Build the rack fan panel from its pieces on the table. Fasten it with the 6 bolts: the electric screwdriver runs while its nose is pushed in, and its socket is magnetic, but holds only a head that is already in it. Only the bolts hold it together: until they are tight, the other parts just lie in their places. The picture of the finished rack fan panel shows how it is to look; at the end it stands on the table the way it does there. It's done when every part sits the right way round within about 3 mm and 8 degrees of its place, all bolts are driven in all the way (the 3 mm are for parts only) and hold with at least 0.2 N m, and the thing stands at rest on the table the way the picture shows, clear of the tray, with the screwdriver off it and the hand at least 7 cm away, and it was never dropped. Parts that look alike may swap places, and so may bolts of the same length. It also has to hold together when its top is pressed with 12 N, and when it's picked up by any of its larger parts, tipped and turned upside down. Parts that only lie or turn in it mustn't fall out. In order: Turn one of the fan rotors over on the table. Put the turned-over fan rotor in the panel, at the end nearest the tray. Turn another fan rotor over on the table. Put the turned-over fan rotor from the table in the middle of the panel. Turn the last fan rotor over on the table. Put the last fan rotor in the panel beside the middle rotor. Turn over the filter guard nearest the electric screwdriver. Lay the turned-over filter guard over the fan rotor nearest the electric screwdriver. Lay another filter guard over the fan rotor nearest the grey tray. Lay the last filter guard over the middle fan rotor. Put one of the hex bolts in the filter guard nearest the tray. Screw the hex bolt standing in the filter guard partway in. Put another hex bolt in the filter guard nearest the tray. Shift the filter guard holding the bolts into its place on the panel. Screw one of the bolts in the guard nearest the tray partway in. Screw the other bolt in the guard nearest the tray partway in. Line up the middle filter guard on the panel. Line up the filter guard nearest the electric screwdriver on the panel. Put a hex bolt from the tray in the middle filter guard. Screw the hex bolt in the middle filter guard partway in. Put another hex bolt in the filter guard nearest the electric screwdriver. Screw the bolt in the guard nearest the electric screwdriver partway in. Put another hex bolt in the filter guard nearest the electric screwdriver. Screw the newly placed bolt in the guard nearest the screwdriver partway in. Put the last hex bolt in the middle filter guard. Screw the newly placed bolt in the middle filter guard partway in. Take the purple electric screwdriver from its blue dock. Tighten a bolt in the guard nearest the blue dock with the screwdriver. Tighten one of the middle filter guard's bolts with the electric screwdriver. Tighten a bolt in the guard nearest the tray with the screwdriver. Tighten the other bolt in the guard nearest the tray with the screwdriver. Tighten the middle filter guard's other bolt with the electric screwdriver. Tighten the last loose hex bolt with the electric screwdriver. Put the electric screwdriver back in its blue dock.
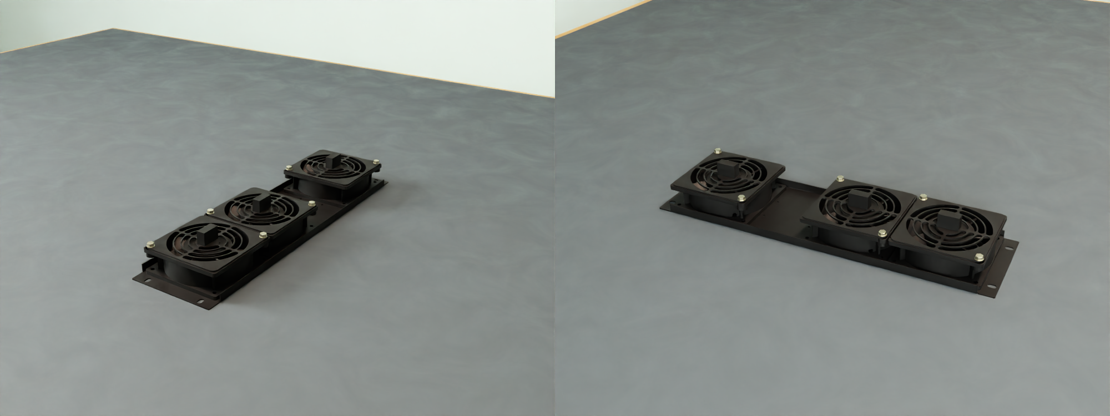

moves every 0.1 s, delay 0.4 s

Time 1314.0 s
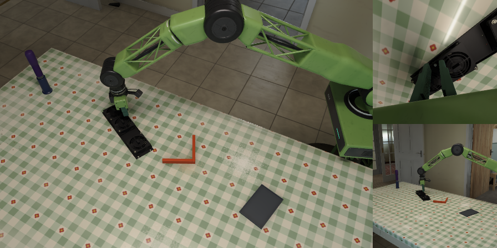C551 R435765478507600501516500401020e531644474

R499500500498459500500
R499500500498459500500
R499499500498459499500
R500501500498459499500
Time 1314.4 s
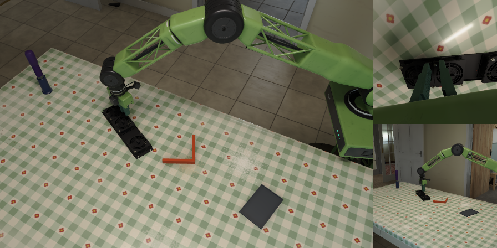C551 R434765479507600502575496434020e530644474

R500500500498459499500
R500499500498459500500
R499500499498459500500
R500499500498459499500
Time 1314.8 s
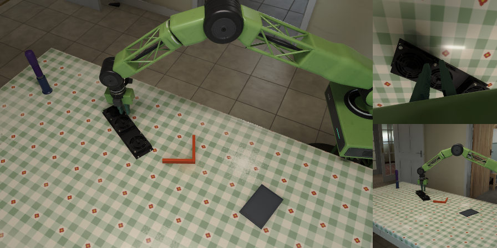C551 R433765479506600502599494489020e530644474

R500501500498459499500
R500501500498463501500
R500499499498469505500
R500499500498479505500
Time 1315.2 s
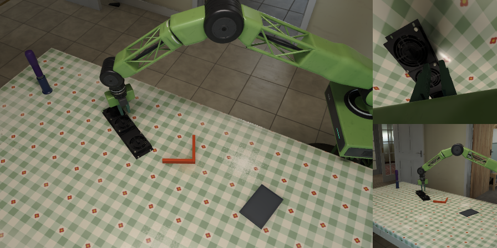C551 R433765478505600503587494549020e530644474

hold
hold
R500500499
hold
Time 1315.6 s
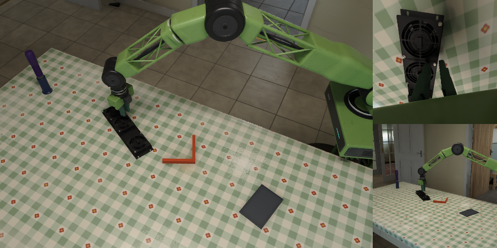C551 R433765477500600501552499585020e531642475

hold
hold
hold
hold
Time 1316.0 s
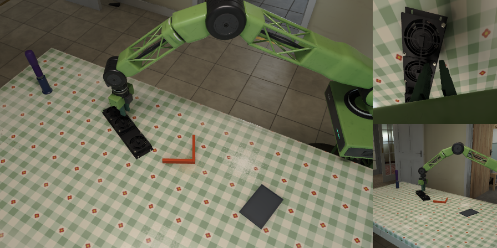C551 R433765477499600501549500587020e532641475

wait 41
R500500500500500500495
R500502500
R500503500
R500504500
R500503500
R500503500
R500503500500500500503
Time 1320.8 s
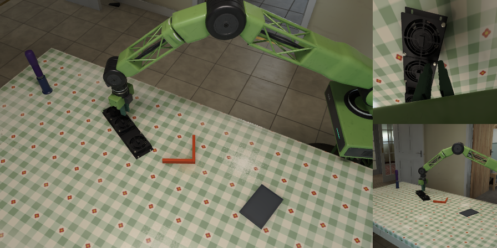C551 R433765477499600501549500587015e532641475

R500502500500500500503
R500501500500500500494
R500501500
hold
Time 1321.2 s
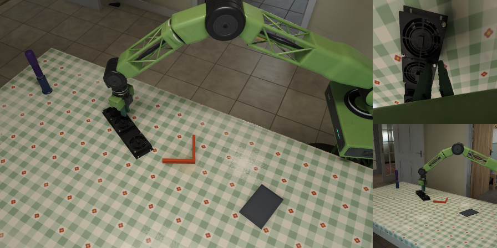C551 R433767477500600501549500587015e531642475

R500501500
hold
hold
hold
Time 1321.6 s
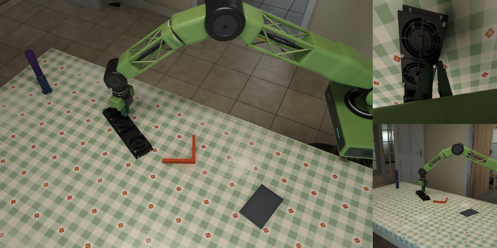C551 R433768477500600501549499587014e531642475

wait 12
R500500499
hold
hold
hold
hold
hold
hold
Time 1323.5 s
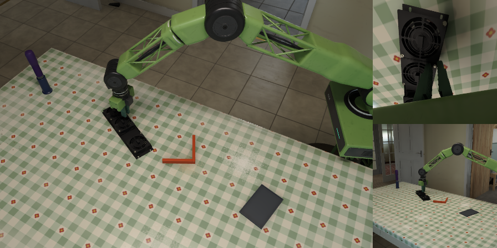C551 R433768477500600501549499587013e531642475

hold
hold
hold
R500500500500500500487
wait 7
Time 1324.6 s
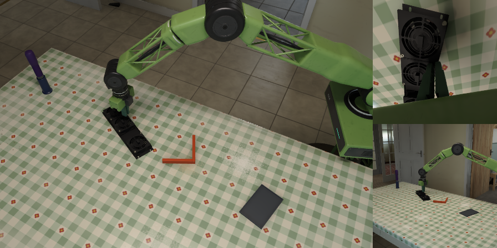C551 R433768477500600501549499587005e531642475

hold
hold
hold
hold
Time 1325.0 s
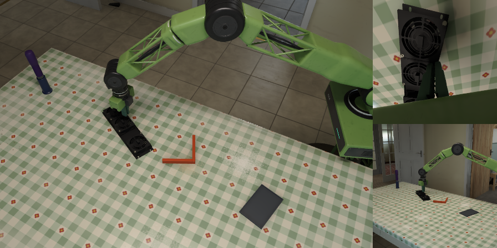C551 R433768477500600501549500587005e531642475

hold
hold
hold
hold
